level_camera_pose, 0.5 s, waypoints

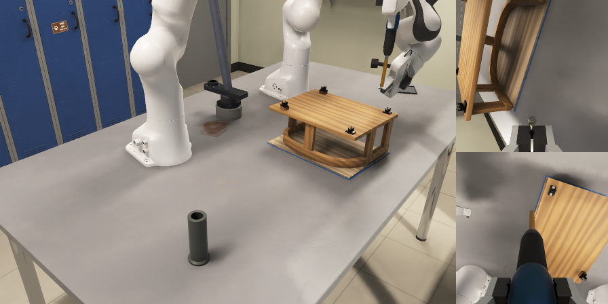R 477 230 1215, 3 100 -2, -50 0 -86, 34. L 555 491 1384, -71 52 -48, 19 79 59, 2. Camera 620, 0 47 88, 100 0 0
R619558554503600498450500414034 L639623596429552452519579559002

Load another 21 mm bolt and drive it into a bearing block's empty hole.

R619557554503600499450500414000 L628617570420525446458541581000
